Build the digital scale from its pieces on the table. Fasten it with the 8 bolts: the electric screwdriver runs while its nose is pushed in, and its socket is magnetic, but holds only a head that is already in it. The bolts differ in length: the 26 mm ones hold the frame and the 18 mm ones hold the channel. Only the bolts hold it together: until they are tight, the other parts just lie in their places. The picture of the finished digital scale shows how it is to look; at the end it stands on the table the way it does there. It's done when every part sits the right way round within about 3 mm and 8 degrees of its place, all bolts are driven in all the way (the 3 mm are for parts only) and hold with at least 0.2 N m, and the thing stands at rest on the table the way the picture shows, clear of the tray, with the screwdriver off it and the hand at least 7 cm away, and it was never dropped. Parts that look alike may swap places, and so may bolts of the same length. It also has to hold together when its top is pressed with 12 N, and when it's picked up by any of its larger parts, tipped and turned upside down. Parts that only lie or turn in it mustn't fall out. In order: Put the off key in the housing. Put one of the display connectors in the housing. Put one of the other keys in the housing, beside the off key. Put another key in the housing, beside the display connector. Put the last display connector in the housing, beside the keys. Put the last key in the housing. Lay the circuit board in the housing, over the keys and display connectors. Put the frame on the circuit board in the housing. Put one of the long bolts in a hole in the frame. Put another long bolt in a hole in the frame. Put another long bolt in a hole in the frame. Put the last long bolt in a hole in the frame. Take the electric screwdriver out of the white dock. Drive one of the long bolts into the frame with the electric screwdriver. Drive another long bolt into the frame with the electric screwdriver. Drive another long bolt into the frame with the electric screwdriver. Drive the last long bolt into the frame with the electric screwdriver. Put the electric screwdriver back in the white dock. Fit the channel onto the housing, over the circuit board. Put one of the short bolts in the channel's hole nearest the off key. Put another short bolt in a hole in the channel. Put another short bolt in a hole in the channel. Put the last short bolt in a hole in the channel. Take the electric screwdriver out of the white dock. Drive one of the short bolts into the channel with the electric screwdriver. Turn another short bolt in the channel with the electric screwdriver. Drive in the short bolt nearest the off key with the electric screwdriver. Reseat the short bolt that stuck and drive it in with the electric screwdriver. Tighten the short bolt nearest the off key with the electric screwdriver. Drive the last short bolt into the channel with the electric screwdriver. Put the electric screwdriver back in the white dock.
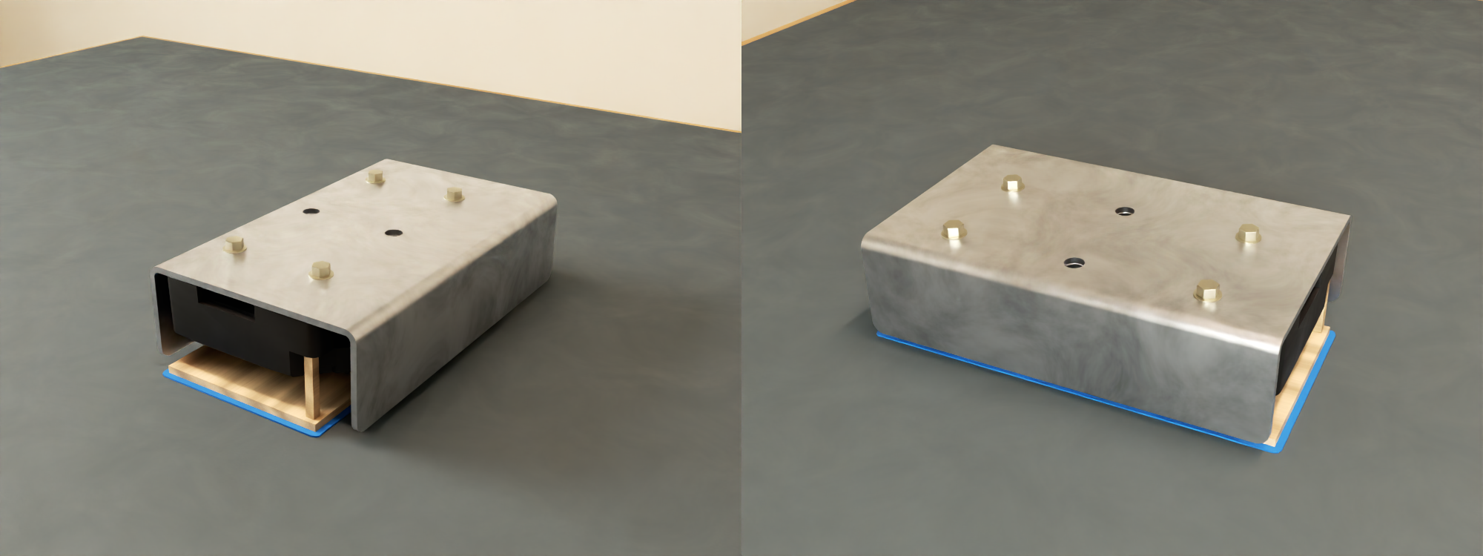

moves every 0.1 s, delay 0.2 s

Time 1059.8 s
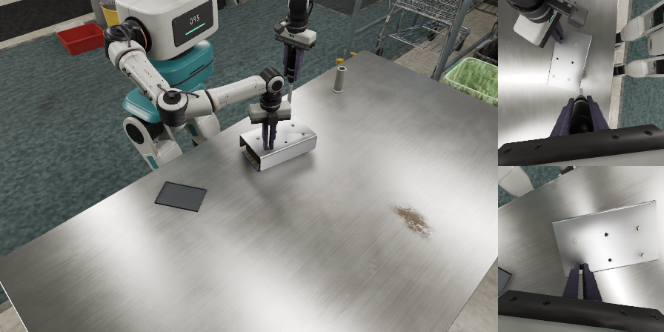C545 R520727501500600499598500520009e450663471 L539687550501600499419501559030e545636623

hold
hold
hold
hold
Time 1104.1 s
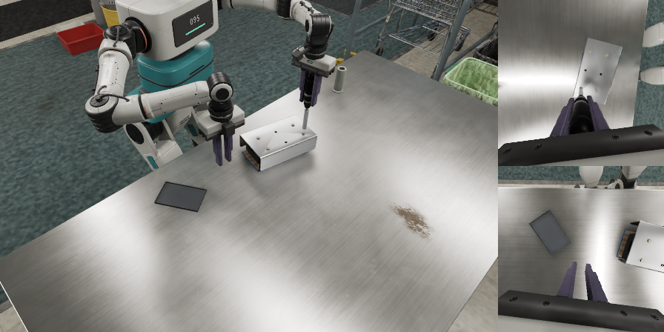C545 R484711467500600499580500560021e410654452 L552695521501600499419501559030e537642593

L499505500
L500504500
L500505500
hold
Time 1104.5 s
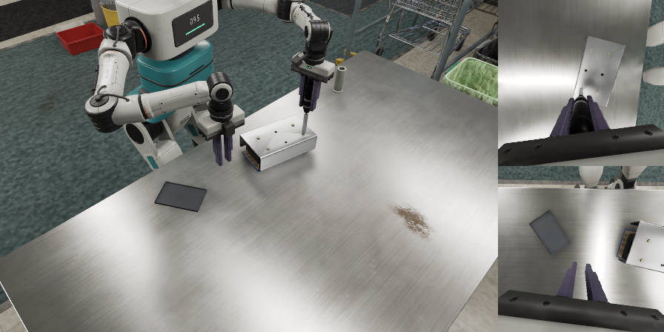C545 R484711467500600499580500560021e410654452 L552698521501600499420501559030e537644593

L500504500
hold
hold
hold
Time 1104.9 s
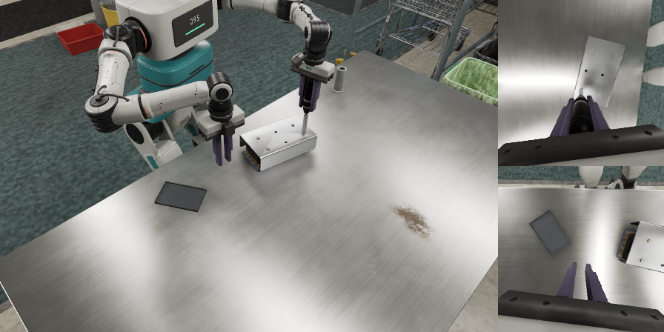C545 R484711467500600499580500560021e410654452 L551698520501600499420501559030e537644593

hold
Le498519496
hold
hold
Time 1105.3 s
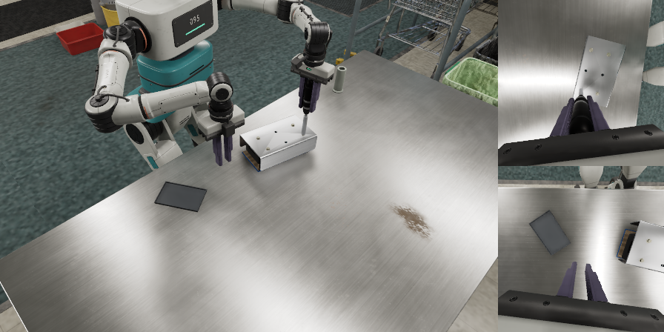C545 R484711467500600499580500560021e410655452 L552699520500600499419501559030e537648593

hold
hold
hold
hold
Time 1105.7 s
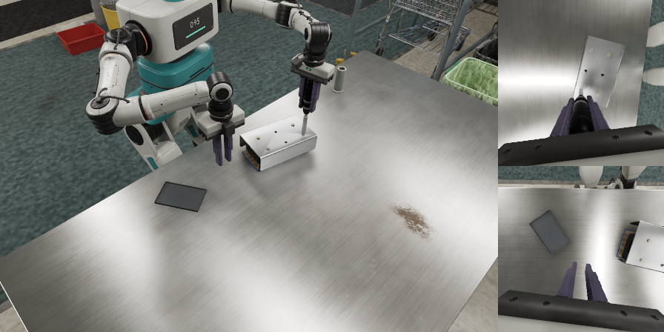C545 R484711467500600499580500560021e411656452 L551699520500600499419501559030e537649592

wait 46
L500501500
L500502500
L500503500
L500504500
L501505500
L501506500
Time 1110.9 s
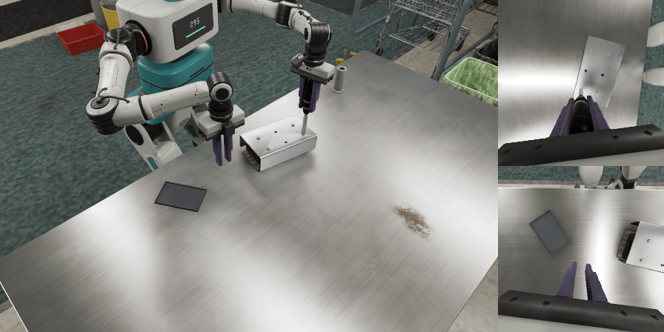C545 R484711467500600499580500560021e411656452 L551699520501600499419501559030e537649592

hold
L500505500
hold
hold
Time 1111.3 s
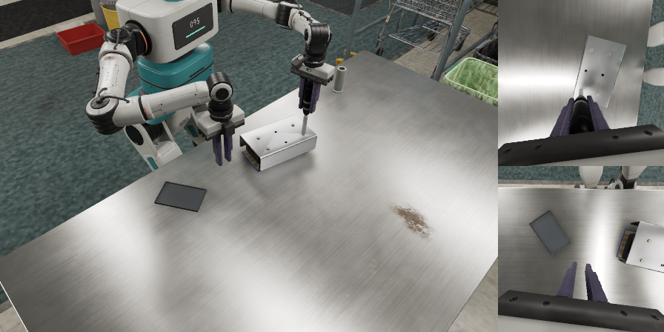C545 R484711467500600499580500560021e411656452 L551700520500600499419501559030e537649592

L501506500
hold
hold
L500505500
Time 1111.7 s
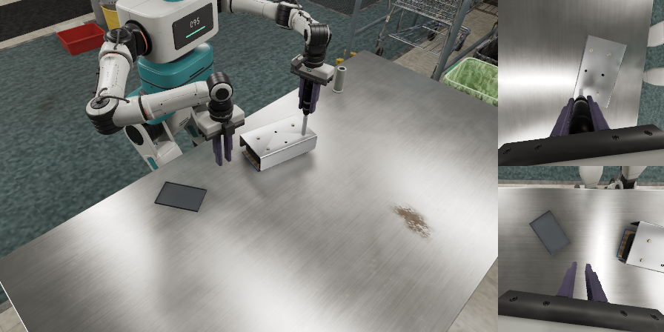C545 R484711467500600499580500560021e411656452 L551700520500600499419501559030e537650592

hold
L500506500
hold
L501506500
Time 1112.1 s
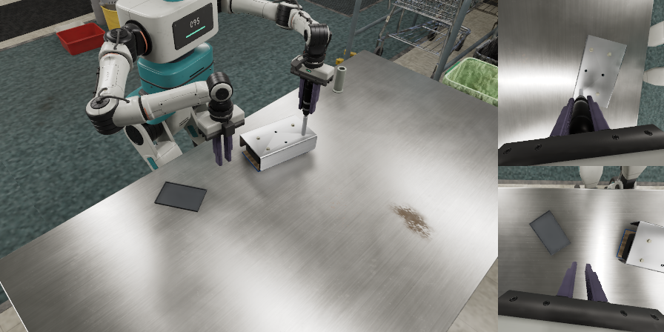C545 R484711467500600499580500560021e411656452 L551700520501600499419501559030e537650592

hold
hold
L500506500
hold
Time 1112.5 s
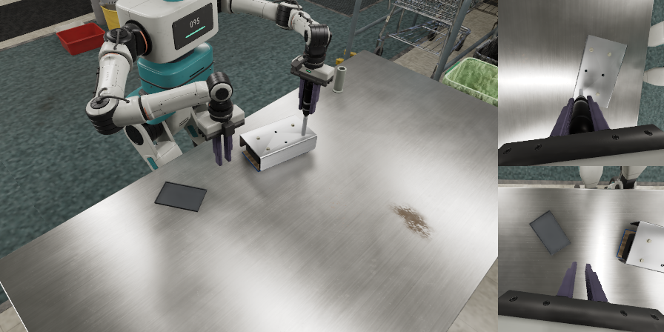C545 R484711467500600499580500560021e411656452 L551701520500600499419501559030e537650592

hold
L501506500
hold
hold
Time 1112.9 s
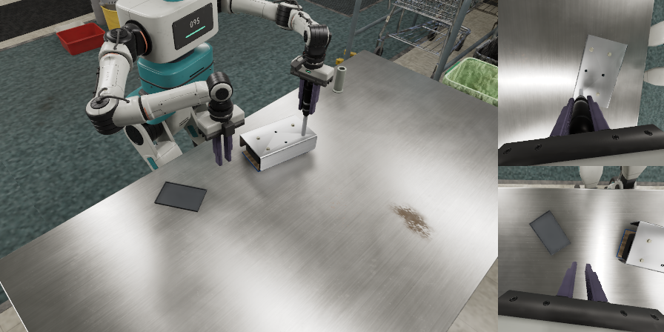C545 R484711467500600499580500560021e411656452 L551701520501600499419501559030e537650592

L500506500
hold
hold
hold
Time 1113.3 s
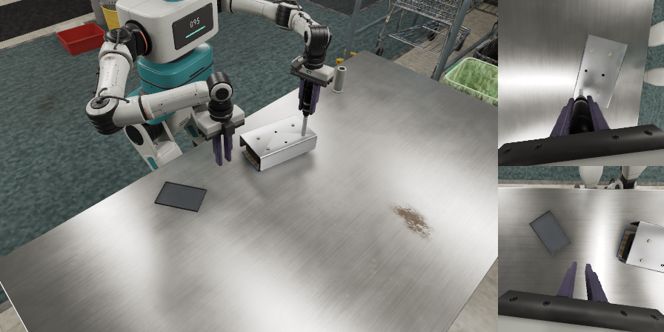C545 R484711467500600499580500560021e411656452 L551701520501600499419501559030e537650592

hold
hold
hold
hold
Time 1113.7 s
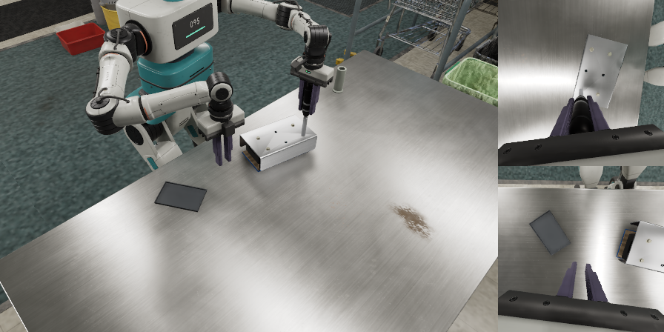C545 R484711467500600499580500560021e411656452 L551701520500600499419501558030e537650592

hold
hold
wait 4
Le487544486
hold
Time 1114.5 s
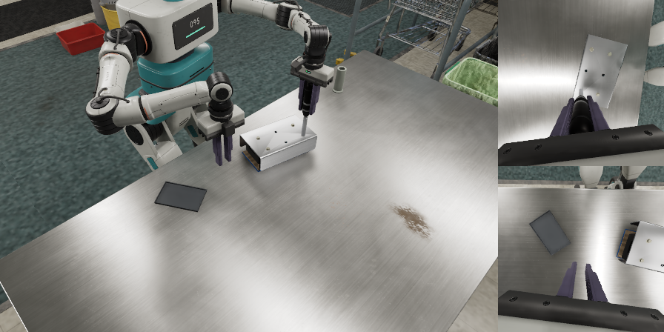C545 R484711467500600499580500560021e411656452 L551701520501600499419501559030e537650592

hold
hold
hold
hold
